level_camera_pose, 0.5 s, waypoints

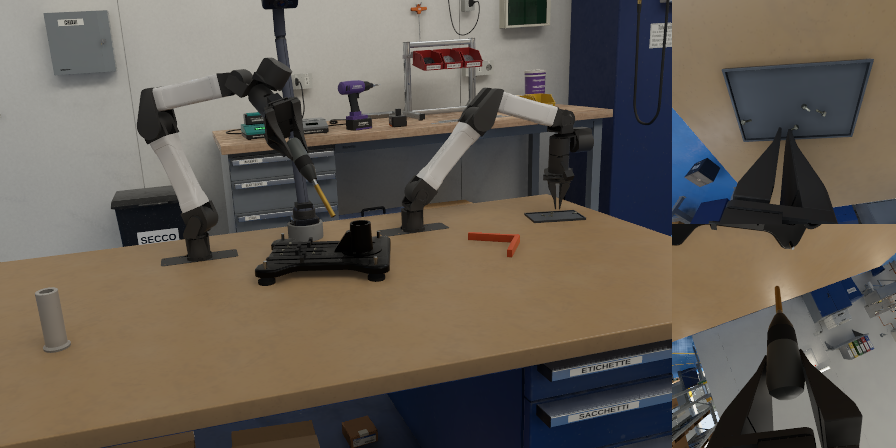R -100 206 1418, 48 48 -73, 88 -23 43, 37. L 621 461 1783, 0 100 8, -97 -2 26, 8. Camera 1251, -2 26 97, 100 6 0
R475552605548548427588477543037 L655615696500600508403498526008

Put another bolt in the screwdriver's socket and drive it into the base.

R475551605548548427588477543027 L650611693501600506428497569011
